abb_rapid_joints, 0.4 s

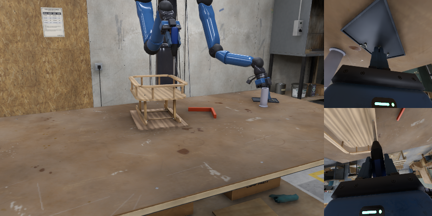R joints -5 26 111 0 -99 0, 651 -167 353, 62 5 -78, -8 100 0, 36. L joints 29 13 73 3 -60 -6, 542 463 20, 38 17 -91, -40 92 0, 2. Torso joints 724. Base. Camera 1982 -561 406, -94 23 -26, 24 97 0
T_ROB_R: MoveAbsJ [-4.9,26.1,111.5,0.0,-99.1,0.1], vmax, fine, tool0;
T_ROB_R: g_MoveTo 36.3;
T_ROB_L: MoveAbsJ [29.4,12.6,73.3,3.1,-60.4,-6.4], vmax, fine, tool0;
T_ROB_L: g_MoveTo 1.9;
Set_torso [724.2];
Set_base [0.0,0.0,0.0];

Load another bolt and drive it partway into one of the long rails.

T_ROB_R: MoveAbsJ [-4.9,25.7,111.5,-0.1,-98.7,0.1], vmax, fine, tool0;
T_ROB_R: g_MoveTo 0.3;
T_ROB_L: MoveAbsJ [29.5,12.5,73.1,3.2,-60.2,-6.6], vmax, fine, tool0;
T_ROB_L: g_MoveTo 0.2;
Set_base [0.0,0.1,0.0];
